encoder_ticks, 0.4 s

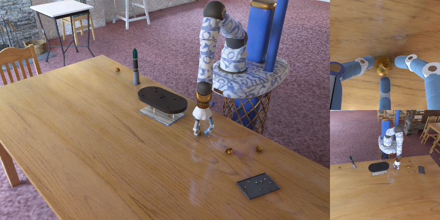R joints -10 49 4 123 -22 9 -33, 410 87 23, 0 0 -100, 38 92 0, 36, tips 0 -26 146, 22 13 146, -23 13 147. Torso joints 596. Base. Camera 1385 844 933, -58 -61 -54, -72 69 0
1936,2607,2098,3445,1796,2146,1674,36,0,-26,146,22,13,146,-23,13,147,596,0,0,2048

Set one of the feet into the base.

1916,2606,2069,3443,1940,2142,1840,36,0,-26,146,23,13,147,-23,13,147,596,0,0,2048
